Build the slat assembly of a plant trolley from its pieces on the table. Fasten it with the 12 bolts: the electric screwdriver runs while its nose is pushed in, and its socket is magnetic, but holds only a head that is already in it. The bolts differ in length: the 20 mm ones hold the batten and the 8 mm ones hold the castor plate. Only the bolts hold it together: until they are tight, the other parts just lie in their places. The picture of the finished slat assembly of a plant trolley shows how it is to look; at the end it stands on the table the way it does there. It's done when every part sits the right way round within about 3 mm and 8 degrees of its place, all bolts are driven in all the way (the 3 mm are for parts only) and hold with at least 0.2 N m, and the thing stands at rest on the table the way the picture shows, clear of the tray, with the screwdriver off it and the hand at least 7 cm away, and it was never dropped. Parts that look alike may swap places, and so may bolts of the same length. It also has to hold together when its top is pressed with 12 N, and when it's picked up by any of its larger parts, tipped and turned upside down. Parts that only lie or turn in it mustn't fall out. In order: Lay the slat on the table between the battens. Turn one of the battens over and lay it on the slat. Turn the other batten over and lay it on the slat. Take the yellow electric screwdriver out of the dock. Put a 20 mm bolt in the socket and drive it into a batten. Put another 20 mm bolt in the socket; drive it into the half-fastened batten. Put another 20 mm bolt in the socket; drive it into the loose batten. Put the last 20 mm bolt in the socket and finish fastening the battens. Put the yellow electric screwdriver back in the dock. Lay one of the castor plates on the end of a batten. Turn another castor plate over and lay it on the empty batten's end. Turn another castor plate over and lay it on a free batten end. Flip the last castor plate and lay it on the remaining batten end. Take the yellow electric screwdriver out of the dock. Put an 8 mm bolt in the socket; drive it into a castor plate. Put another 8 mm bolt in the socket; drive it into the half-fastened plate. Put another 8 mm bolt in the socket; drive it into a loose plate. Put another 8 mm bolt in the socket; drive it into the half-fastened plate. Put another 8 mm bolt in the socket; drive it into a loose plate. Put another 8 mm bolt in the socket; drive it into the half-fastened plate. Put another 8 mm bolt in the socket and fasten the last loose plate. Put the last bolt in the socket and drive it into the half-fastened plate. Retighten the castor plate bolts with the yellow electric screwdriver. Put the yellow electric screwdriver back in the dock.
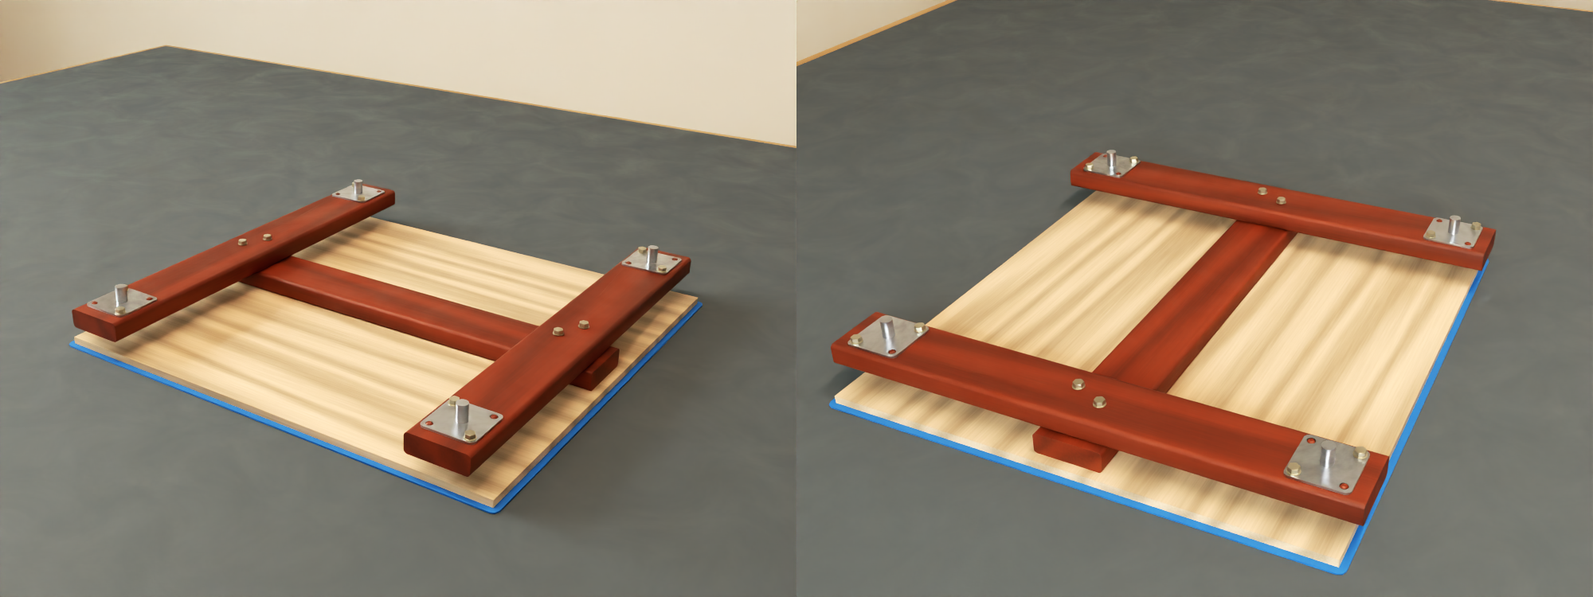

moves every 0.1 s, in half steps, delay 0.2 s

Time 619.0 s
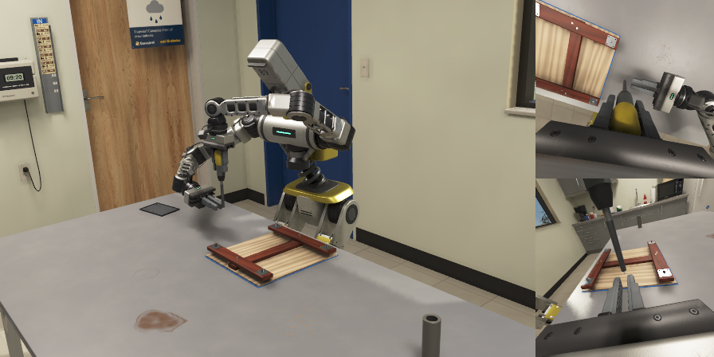C517 R446664709570523432430500428011e413645818 L450630705499600500429500570034e520574683

R462512553525504504500 L503522443
R450512571534508505500 L505532425
R441514582539510506500 L504536413
R435514584541512505500 L504538410
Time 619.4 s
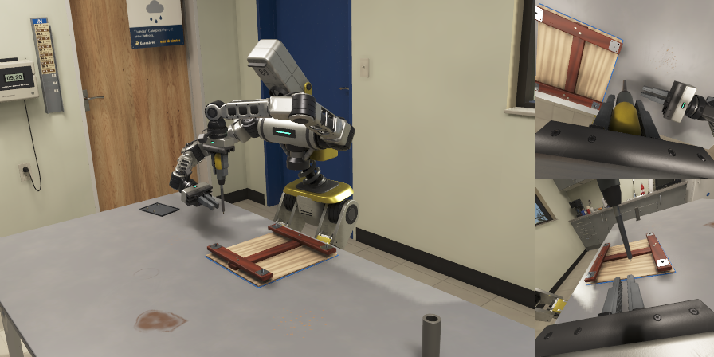C517 R443666714569529433429505429011e411640823 L451632700499600500429500570034e521576680

R434516585541512505500 L505538415
R436518586539514506500 L504538430
R439518589539516509500 L501534460
R439518589539516509500 L498526487498500501500
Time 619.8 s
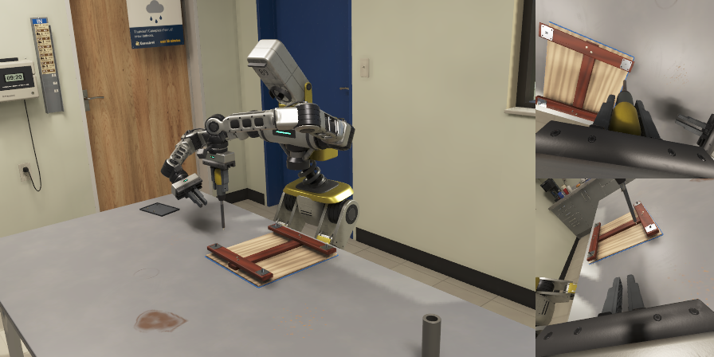C517 R428669733561552440423523441011e410629836 L452641679499600500429500570034e524583675

R437516590537518510500 L500512500
R436518589537518510500
R436520586535520511500
R436520586535522511500
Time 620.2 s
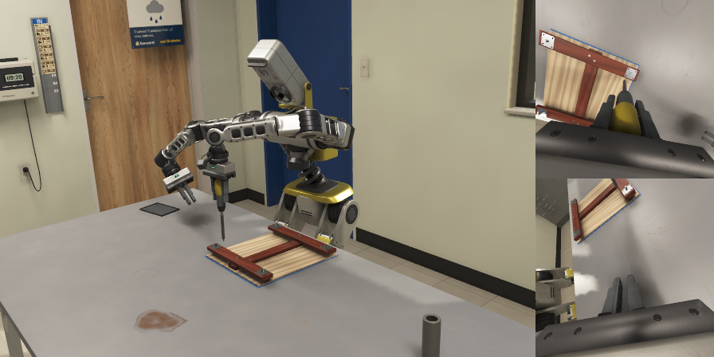C517 R417672750552569449416531456011e413622846 L452646674499600499429500570034e524586673

R435518587534522513500
R435516587532522514500
R435516587531524515500
R435516587531526515500
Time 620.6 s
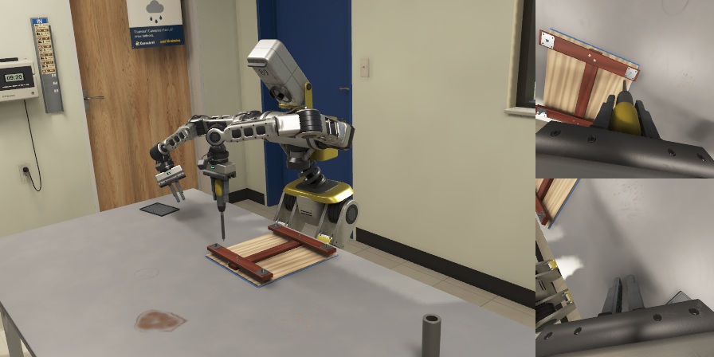C517 R401677771536586464407532482011e416617853 L452647674499600499429500570034e524586673

R433514588530526518500
R434512590529526519500
R437512590529526519500
R440514588527526520500
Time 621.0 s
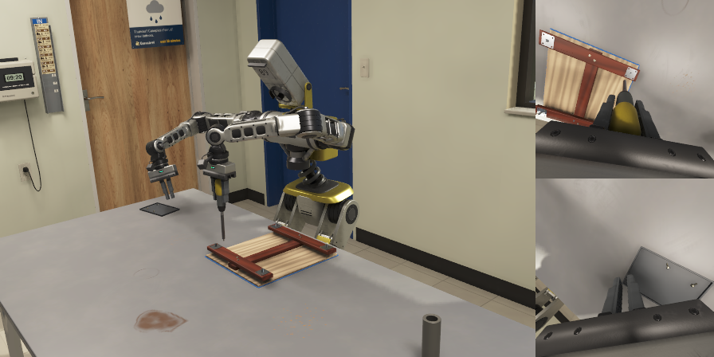C517 R387680790521596479403522506011e419615857 L452647674499600499429500570034e524586673

R442518584524524520500
R452522567517520517500
R473528537510510510500
R489526513
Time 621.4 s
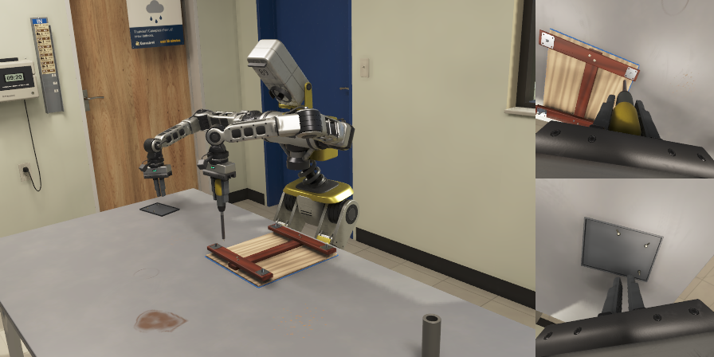C517 R374683808505600496404506527011e422613860 L452647674499600499429500570034e524586673

R497514500
R500504497500500500500
R502500499
hold
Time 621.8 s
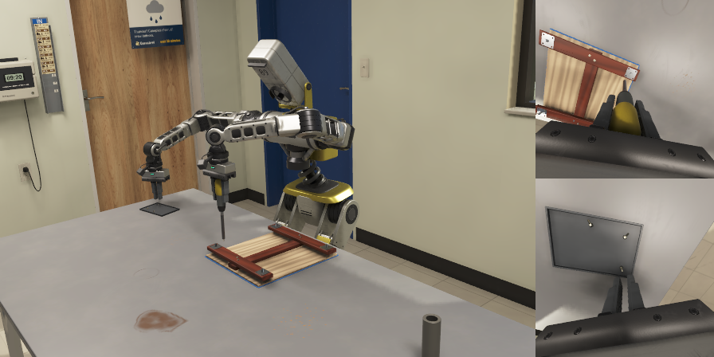C517 R370688813500600500405500531011e421613860 L452647674499600499429500570034e524586673

hold
hold
hold
hold
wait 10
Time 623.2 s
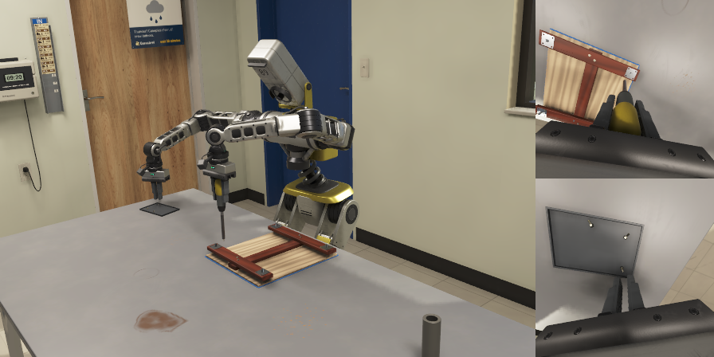C517 R370688813500600500405500531011e421613860 L452647674499600499429500570034e524586673

hold
hold
hold
hold
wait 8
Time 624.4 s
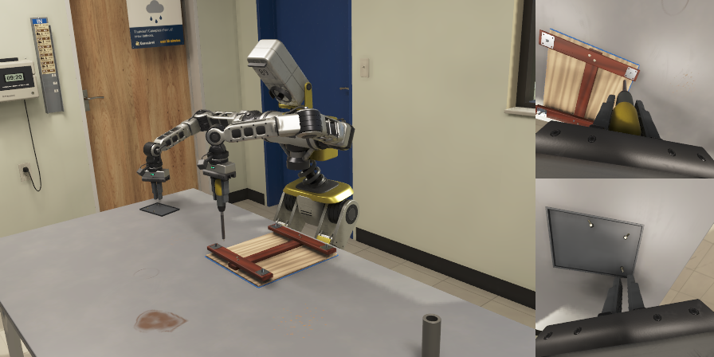C517 R370688813500600500405500531011e421613860 L452647674499600499429500570034e524586673

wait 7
L496500498
L490504493
L486508488
L489512491
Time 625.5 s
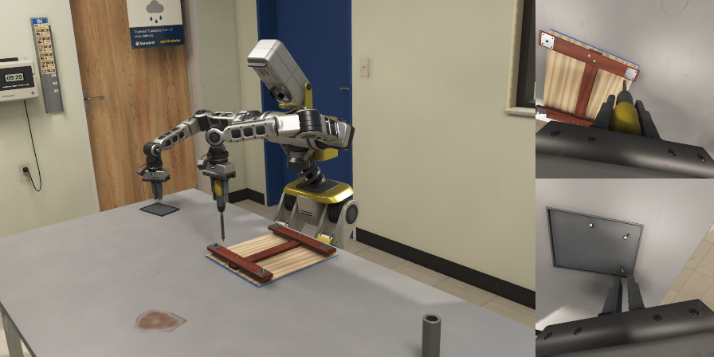C517 R370688813500600500405500531011e421613860 L452647674499600499429500570034e524586673

L494512495
L498510497
L499506498
L500506500
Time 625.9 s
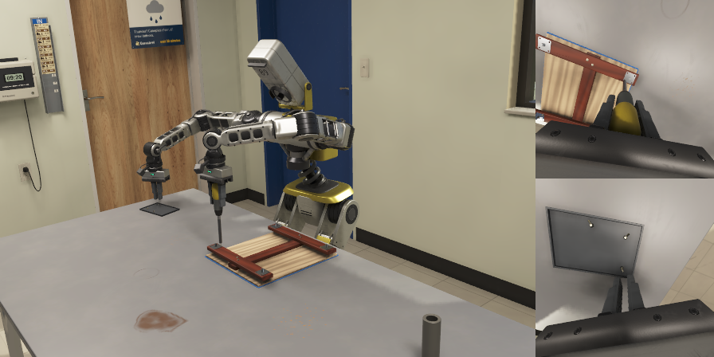C517 R370688813500600500405500531011e421613860 L449649672499600499429500570034e522588674

L500506500
L501508502
L500512500
L500514500
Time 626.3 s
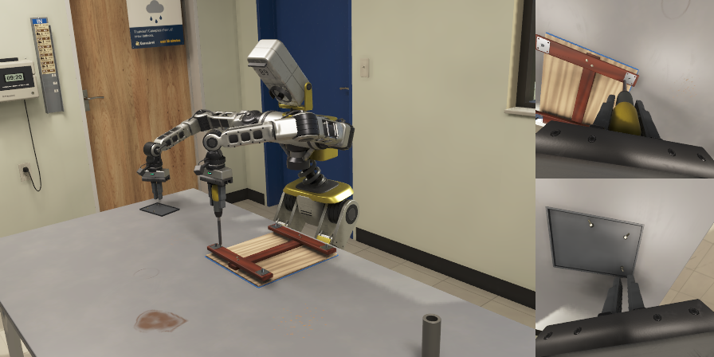C517 R370688813500600500405500531011e421613860 L449650672499600499429500570034e522589674

L500514500
hold
hold
L502504499
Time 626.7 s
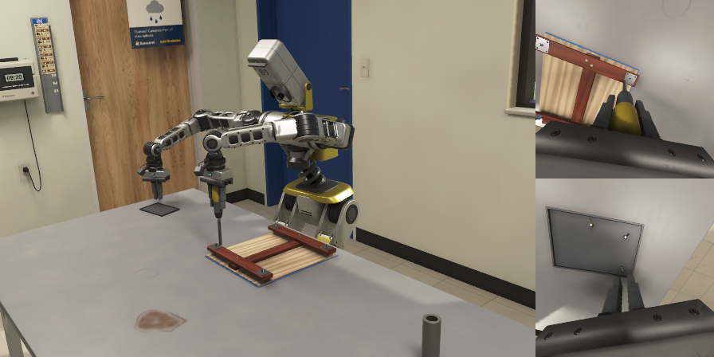C517 R370688813500600500405500531011e421613860 L449652672499600499429500570034e521589674

hold
hold
L500506500
hold
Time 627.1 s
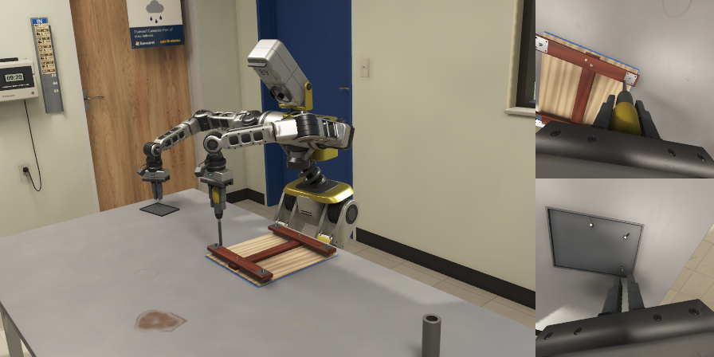C517 R370688813500600500405500531011e421613860 L449652672499600500429499570034e522589673

L498506501
hold
L499506498
hold
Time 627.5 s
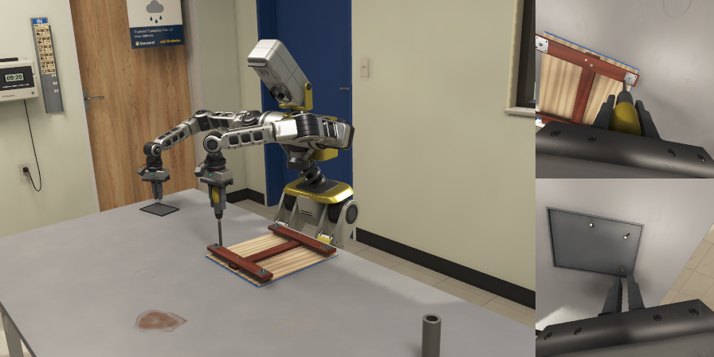C517 R370688813500600500405500531011e421613860 L449652672499600499429500570034e522589673

hold
L500506500
hold
hold
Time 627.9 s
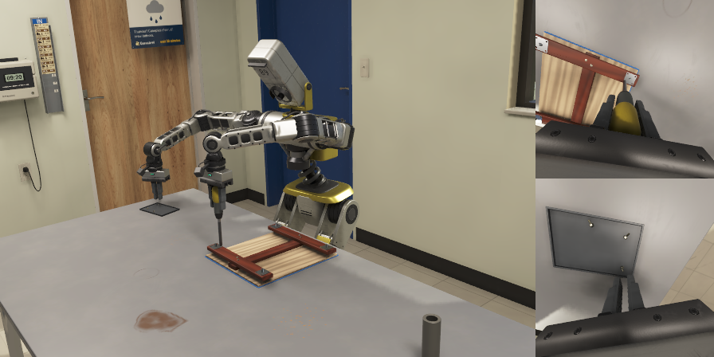C517 R370688813500600500405500531011e421613860 L449652672499600500429500570034e521589673

hold
hold
hold
hold
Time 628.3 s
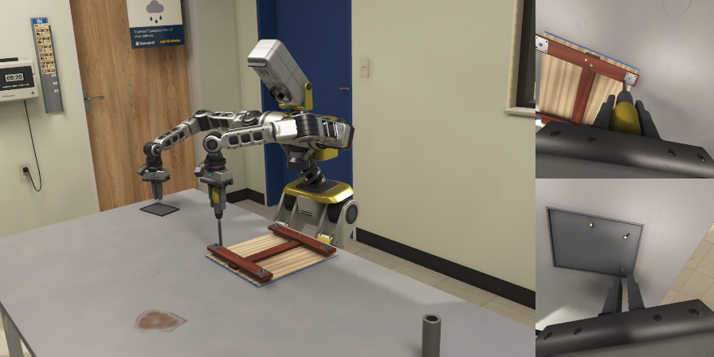C517 R370688813500600500405500531011e421613860 L449652672499600499429500570034e521589673

hold
hold
hold
hold
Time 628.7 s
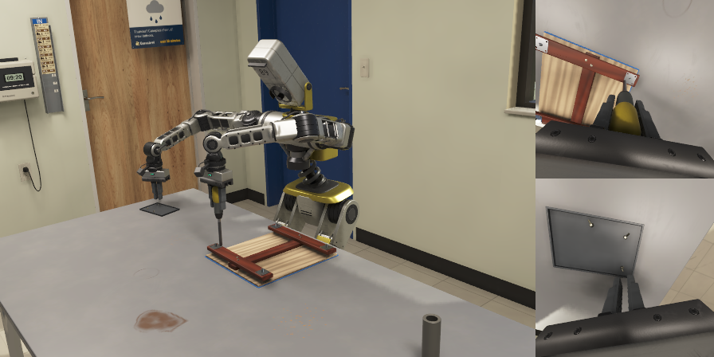C517 R370688813500600500405500531011e421613860 L449652672499600499429500570034e522589673

hold
R499502498
R497506492
R497510485
